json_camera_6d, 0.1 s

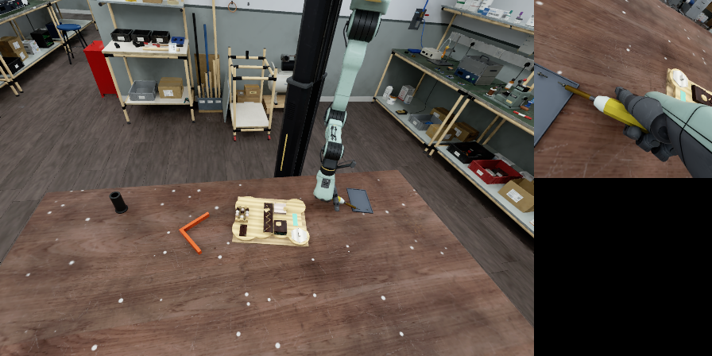R 267 92 1147, 4 38 92, -25 90 -36, 0, tips 80 114 95, 28 41 84, 7 39 70, -16 37 60. Base. Camera 1592, 9 -73 -68
{"arm": {"position": [0.267, 0.092, 1.147], "rotation": [0.968, 0.212, -0.133, -0.247, 0.901, -0.356], "gripper": 0.000, "thumb": [0.080, 0.114, 0.095], "index": [0.028, 0.041, 0.084], "middle": [0.007, 0.039, 0.070], "ring": [-0.016, 0.037, 0.060]}, "base": [0.000, 0.000, 0.000]}

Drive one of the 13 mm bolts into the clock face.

{"arm": {"position": [0.270, 0.094, 1.148], "rotation": [0.968, 0.209, -0.136, -0.245, 0.900, -0.360], "gripper": 0.000, "thumb": [0.079, 0.114, 0.096], "index": [0.028, 0.041, 0.082], "middle": [0.006, 0.042, 0.068], "ring": [-0.016, 0.042, 0.058]}, "base": [0.000, 0.000, 0.000]}
